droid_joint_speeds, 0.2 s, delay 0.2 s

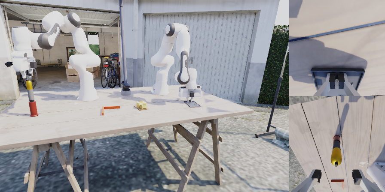R joints 18 -28 -66 140 -31 56 -108, 351 -711 271, 1 -1 -100, -99 16 -1, 60. L joints -11 21 4 155 64 0 -82, 398 473 16, 7 -1 -100, 19 98 0, 6. Camera 1570 -379 448, -90 33 -28, 34 94 2

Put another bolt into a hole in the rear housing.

[0.00, 0.00, 0.00, 0.00, 0.00, 0.00, 0.00, 0.25, 0.58, -0.30, -0.61, 0.19, -0.57, 0.24, 0.57, 1.00]
